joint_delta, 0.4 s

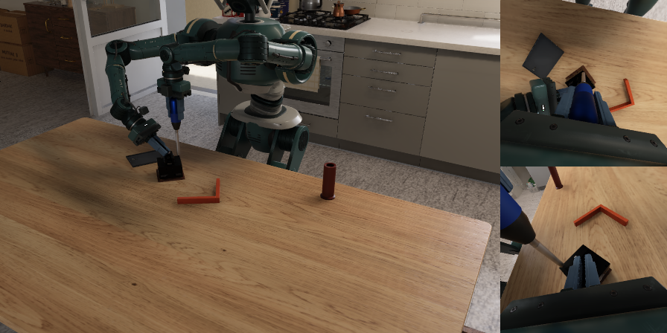R joints 85 45 -111 95 -36 43 -87, 435 -70 853, -14 78 -61, 98 18 0, 8. L joints 107 5 -100 96 -74 80 -92, 378 -61 970, 0 0 -100, 0 100 0, 35. Torso joints 361. Base. Camera 1499 1044 1551, -73 -52 -45, -58 82 0

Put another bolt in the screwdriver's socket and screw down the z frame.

R499498498498499500501501 L491498495499494494491465 B500500500
